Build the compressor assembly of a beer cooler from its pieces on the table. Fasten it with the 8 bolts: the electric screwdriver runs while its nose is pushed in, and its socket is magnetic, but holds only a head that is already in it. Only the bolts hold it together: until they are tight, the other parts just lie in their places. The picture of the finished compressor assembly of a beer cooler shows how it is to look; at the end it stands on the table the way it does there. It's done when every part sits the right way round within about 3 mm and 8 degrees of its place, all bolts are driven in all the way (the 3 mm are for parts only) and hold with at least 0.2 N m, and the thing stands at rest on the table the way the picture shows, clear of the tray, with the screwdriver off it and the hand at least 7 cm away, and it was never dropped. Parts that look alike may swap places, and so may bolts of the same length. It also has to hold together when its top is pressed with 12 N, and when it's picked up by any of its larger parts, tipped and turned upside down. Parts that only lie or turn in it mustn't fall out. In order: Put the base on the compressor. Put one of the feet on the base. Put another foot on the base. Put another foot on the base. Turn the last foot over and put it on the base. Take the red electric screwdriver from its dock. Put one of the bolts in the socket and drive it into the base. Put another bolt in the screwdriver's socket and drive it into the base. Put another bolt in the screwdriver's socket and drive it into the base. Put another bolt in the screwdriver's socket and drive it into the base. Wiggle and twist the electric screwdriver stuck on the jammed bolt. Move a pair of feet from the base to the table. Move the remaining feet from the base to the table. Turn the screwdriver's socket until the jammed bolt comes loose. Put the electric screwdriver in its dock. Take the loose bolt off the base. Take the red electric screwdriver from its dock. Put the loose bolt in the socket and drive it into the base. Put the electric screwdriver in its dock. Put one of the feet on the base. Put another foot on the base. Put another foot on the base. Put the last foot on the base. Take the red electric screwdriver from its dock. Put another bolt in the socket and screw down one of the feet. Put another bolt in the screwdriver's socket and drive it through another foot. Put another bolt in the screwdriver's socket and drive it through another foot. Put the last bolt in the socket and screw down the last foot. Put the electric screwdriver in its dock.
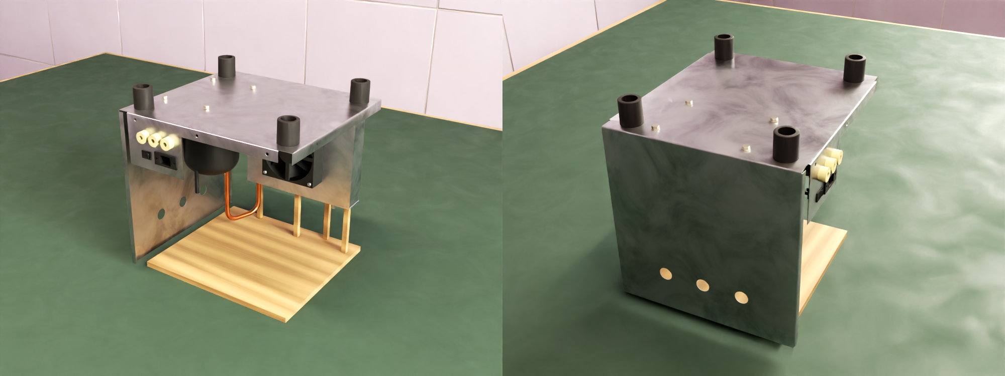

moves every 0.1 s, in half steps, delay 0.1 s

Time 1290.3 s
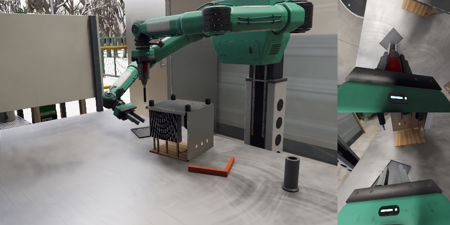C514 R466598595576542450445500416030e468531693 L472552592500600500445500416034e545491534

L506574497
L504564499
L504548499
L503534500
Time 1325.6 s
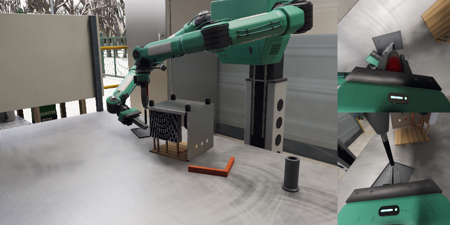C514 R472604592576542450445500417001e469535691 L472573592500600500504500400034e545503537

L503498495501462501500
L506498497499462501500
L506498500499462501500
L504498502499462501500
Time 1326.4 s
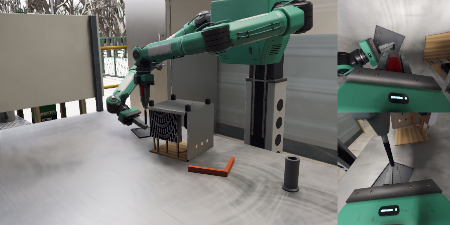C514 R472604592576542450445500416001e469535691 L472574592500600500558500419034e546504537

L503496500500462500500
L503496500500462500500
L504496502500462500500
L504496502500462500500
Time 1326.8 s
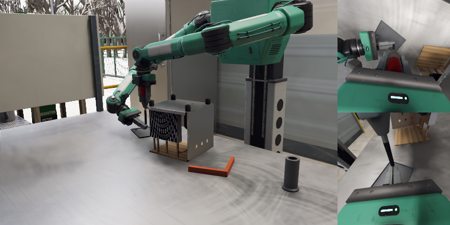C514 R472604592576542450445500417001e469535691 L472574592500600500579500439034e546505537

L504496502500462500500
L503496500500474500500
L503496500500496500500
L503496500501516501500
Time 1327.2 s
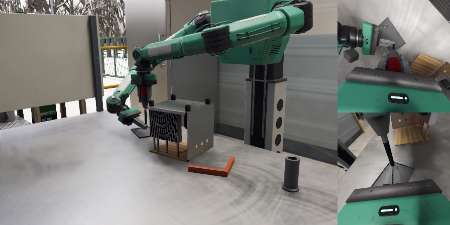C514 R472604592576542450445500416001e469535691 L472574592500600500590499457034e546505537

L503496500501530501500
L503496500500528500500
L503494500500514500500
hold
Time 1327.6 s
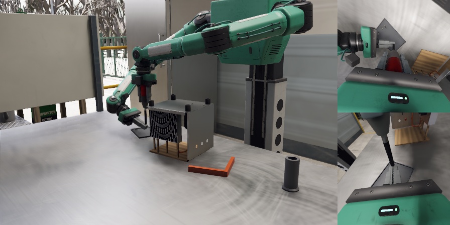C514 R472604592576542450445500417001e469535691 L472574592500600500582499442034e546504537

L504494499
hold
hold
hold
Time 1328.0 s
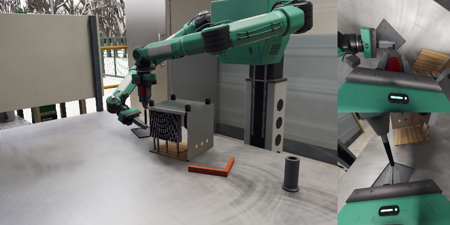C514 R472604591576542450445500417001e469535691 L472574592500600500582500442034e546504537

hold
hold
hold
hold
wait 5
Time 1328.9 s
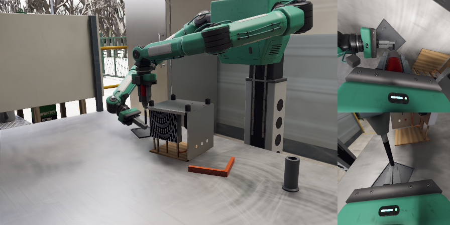C514 R472604592576542450445500417001e469535691 L472574592500600500582500442034e546504537

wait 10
L503498500
L503500500
L503500500
R503496500500498500514
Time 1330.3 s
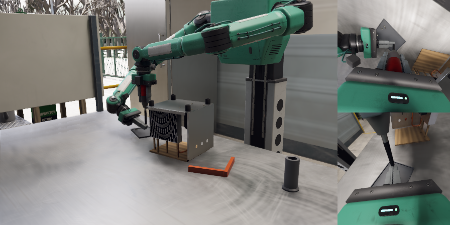C514 R472604592576542450445500417001e469535691 L472574592500600500582500442034e546505537

hold
hold
R501496501 L503492500
R496494504 L503486500
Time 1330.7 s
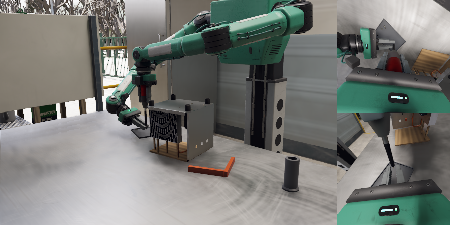C514 R472604592576542451446500416015e469535690 L472574592500600500582500442034e546505537

R490490509 L503478500
R484488512 L503470500
R484488512 L504458499
R490490509 L504448499
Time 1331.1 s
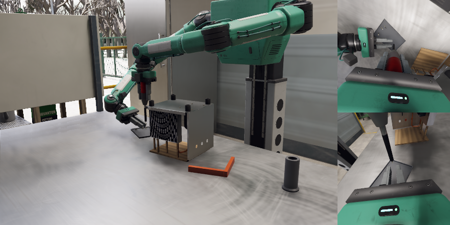C514 R468602594576542451446500416015e469534691 L472567592500600500582500442034e546502536

R494492505 L504444499
L504442502
L504442502
L504442499
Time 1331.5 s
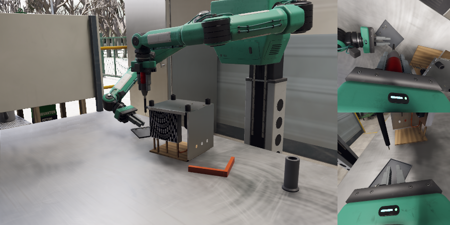C514 R467601594576542451446500416015e468533691 L472557592500600500582500442034e545495534

R506494497 L503444500
R507486493 L501444501
R511470485 L503442503
R516456475499500499500 L504444502
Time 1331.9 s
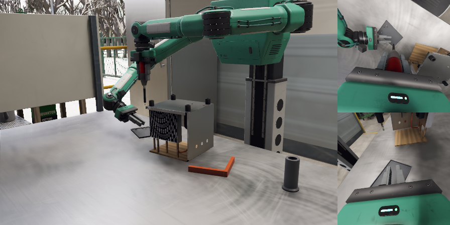C514 R468598593576542451446500416015e468532692 L472545592500600500582500442034e545489534

R522440467497500497500 L504446499
R525424459497500497500 L504444499
R525414453497502497500e486476491 L507446493
R528412451497502497540 L511452485
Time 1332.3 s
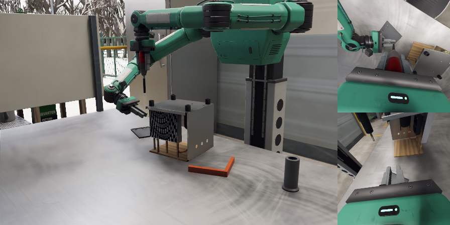C514 R472584584577539450445500416015e466528692 L472534592500600500582500442034e545483533

R530412452496500496540 L520462469
R531412454497500494540 L533474449
R528410453497500494526 L542484433
R527412452497500497500 L548492419e544510429
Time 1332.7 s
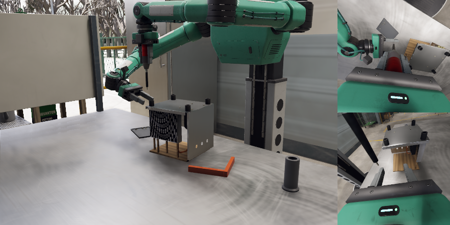C514 R478565574578536449445500417064e463524689 L478529582500600500582500442034e551480523

R530418449497500497500 L552494411
R534430442496500496500 L553494409
R538446434496500496500e489498446 L553494409
R538458426496500496500 L552496408
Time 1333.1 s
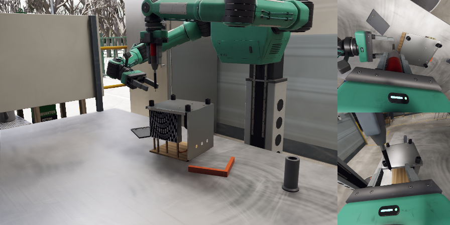C514 R485550561579532448445500416064e461522681 L488528562500600500582500442034e563482507

R541472420 L550496409
R546486416497500497500 L547496412
R550494412496500496500 L547498412
R550496412496502496500 L546498413
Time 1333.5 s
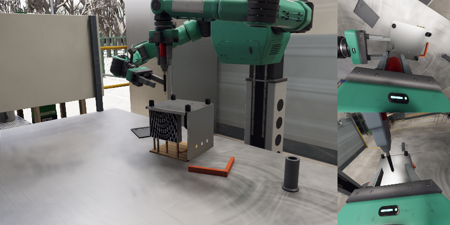C514 R494547543580529448446500416064e461525664 L498528542500600500582500442034e578483494

R550496412497502497500e515510414 L549498413
R549496413497500497500 L553496412
R543496422497500497500 L551496416
R535500437497502497500 L548500422
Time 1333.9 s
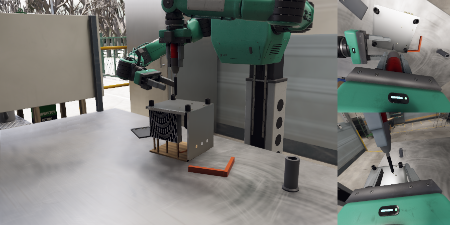C514 R504546524581526447446500416064e465527647 L509528523500600500582500442034e593483485

R525500456 L540506437
R516500473 L531512454
R509498486 L519514470
R504498499499500499500 L509514486
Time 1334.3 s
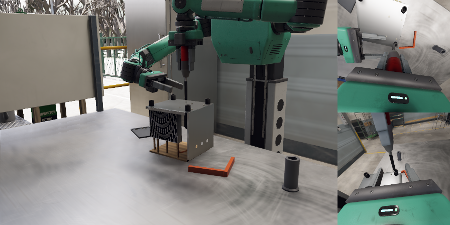C514 R507547517581525446445500417064e468528640 L515531512500600500582500442034e603485481

L503510497
R500498503500500500500 L501504501
R501498501 L503500503
hold
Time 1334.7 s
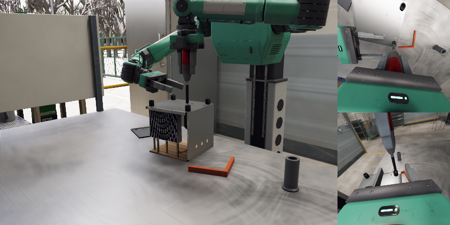C514 R507546517581524446445500417064e468528639 L516533511500600500582500442034e604486481

hold
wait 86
L501498501
L503500503
L503500503
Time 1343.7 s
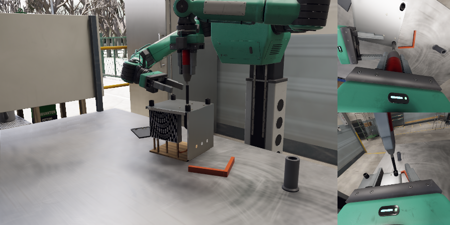C514 R507547517581524446445500417064e468528639 L516534511500600500582500442034e604486481

L504500502
L504500502
L501500501
hold
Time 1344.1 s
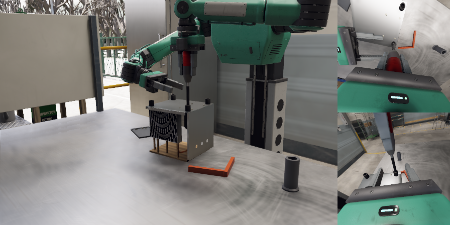C514 R508547517581524446445500417064e468528639 L516534511500600500582500442034e604487481

hold
hold
L503496503
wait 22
L503496503
hold
hold
hold
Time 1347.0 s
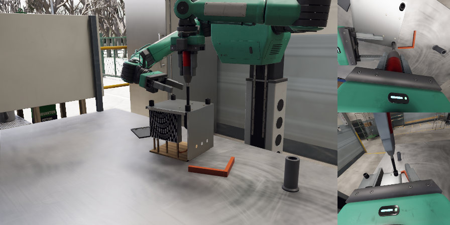C514 R507547517581524446445500417064e468528639 L516535511500600500582500442034e604487481

hold
hold
hold
hold
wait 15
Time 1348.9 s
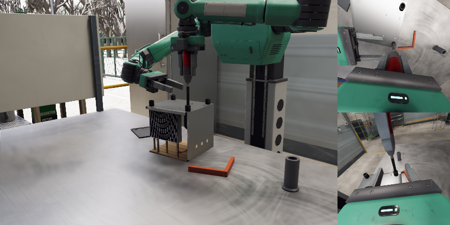C514 R507547517581524446445500417064e468528639 L516535511500600500582500442034e604487481

hold
hold
L501498501
hold
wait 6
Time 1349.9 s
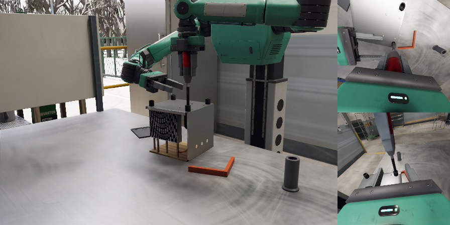C514 R507547517581524446445500417064e468528639 L516535511500600500582500442034e604487481

hold
hold
hold
hold
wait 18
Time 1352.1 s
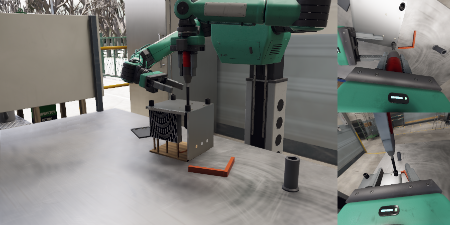C514 R507547517581524446445500417064e468528639 L516535511500600500582500442034e604487481

hold
hold
hold
hold
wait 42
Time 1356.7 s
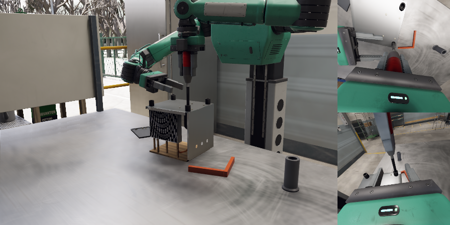C514 R507547517581524446445500417064e468528639 L516535511500600500582500442034e604487481

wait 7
L500494503
hold
hold
hold
hold
hold
hold
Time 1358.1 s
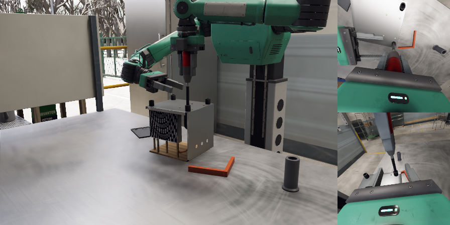C514 R507547517581524446445500417064e468528639 L516534511500600500582500442034e604487481

hold
hold
hold
hold
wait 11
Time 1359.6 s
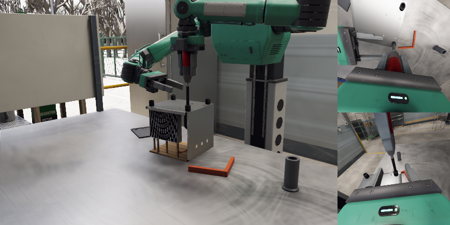C514 R507547517581524446445500417064e468528639 L516535511500600500582500442034e604487481

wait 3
L500498503
R501502501 L500502503
R501506501 L503506503
R503506503
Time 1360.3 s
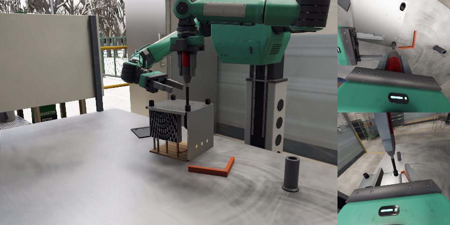C514 R507547517581524446445500417064e468529639 L516535512500600500582500442034e604487481

hold
hold
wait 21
L501498501
hold
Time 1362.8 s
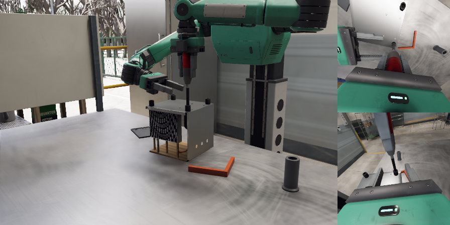C514 R508548517581524446445500417064e468529639 L516536511500600500582500442034e604488481

L501498501
hold
L501498501
hold
hold
L501496501
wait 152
L503498500
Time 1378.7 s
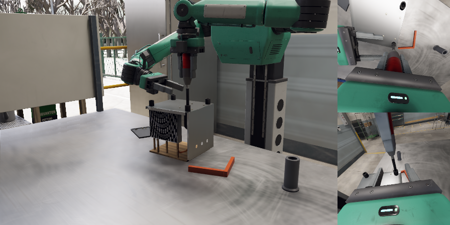C514 R508548517581524446445500417064e468529639 L516536511500600500582500442034e604488481

hold
hold
L503496503
hold
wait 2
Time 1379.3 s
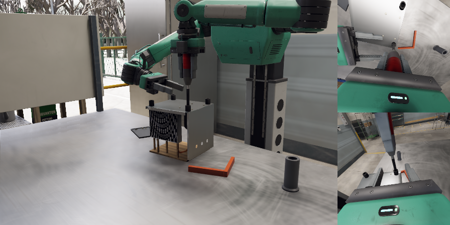C514 R508548517581524446445500417064e468529639 L516537511500600500582500442034e604488481

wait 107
L500498503
hold
hold
hold
hold
hold
hold
hold
hold
hold
hold
hold
hold
hold
hold
hold
hold
hold
hold
hold
hold
hold
hold
hold
hold
R500500503 L501498501
R500502503 L501500501
R501502501
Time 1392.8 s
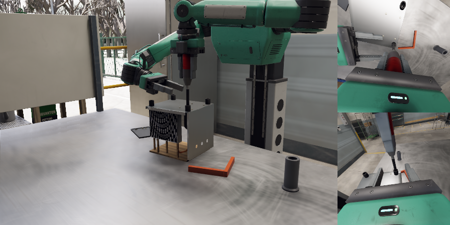C514 R507548517581524446445500417064e468529639 L516537511500600500582500442034e604488481

L503498503
hold
hold
hold
hold
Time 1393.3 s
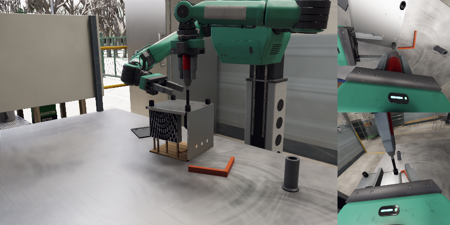C514 R507549517581524446445500417064e469529639 L516537511500600500582500442034e604488481

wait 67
L501498501
R503500503
hold
hold
hold
hold
hold
hold
hold
hold
hold
hold
hold
hold
hold
hold
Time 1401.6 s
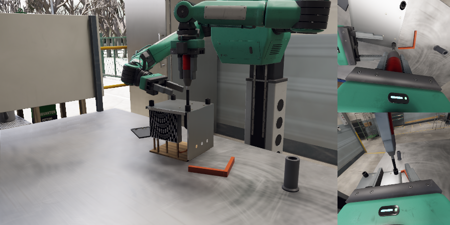C514 R508549517581524446445500417064e469529639 L516537511500600500582500442034e604488481

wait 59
R501496501
L501496501
R501496501
hold
hold
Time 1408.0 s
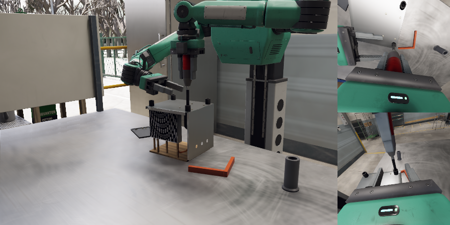C514 R508549517581524446445500417064e469529639 L516537511500600500582500442034e604488481

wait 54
R501496501 L503494503
hold
hold
L501496501
hold
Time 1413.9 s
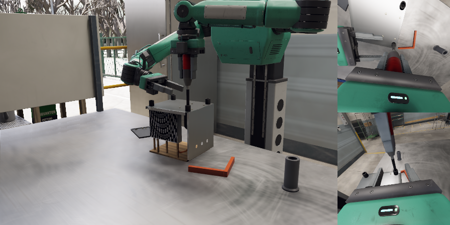C514 R507548517581524446445500417064e469529639 L516537511500600500582500442034e604488481

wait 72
R501500504 L501498501
hold
hold
hold
hold
hold
hold
hold
hold
hold
hold
hold
hold
hold
hold
hold
hold
hold
hold
hold
hold
hold
hold
hold
hold
hold
hold
hold
hold
hold
hold
hold
hold
hold
hold
hold
hold
hold
hold
hold
hold
hold
hold
hold
hold
hold
hold
hold
hold
hold
hold
hold
hold
hold
hold
hold
hold
L501498504
hold
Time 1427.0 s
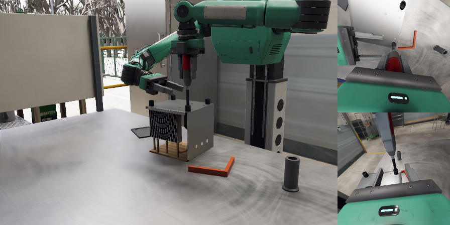C514 R507549517581524446445500417064e469529639 L516537511500600500582500442034e604488481

hold
hold
L503498503
hold
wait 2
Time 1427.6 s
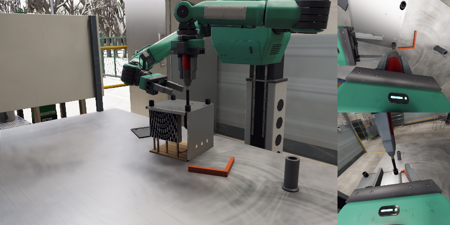C514 R507549517581524446445500417064e469529639 L516537511500600500582500442034e604488481

R501498501
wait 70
L500500503
hold
hold
